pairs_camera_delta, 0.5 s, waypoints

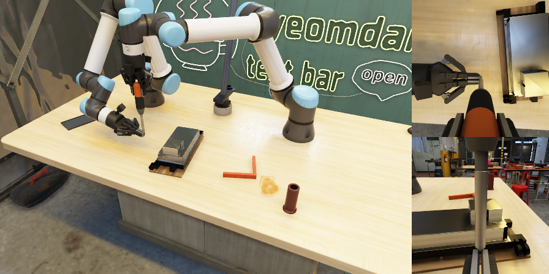R -286 -19 1342, 88 42 -23, -43 49 -76, 2. L -263 -184 1223, -1 83 56, 92 22 -31, 35. Camera 811, 0 -84 -54

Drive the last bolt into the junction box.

R: position x=+0 y=+0 z=+0 rotation rx=+0.0 ry=+0.0 rz=-0.1 grip=-2 | L: position x=+0 y=+0 z=+0 rotation rx=+0.1 ry=+2.4 rz=+1.1 grip=-10
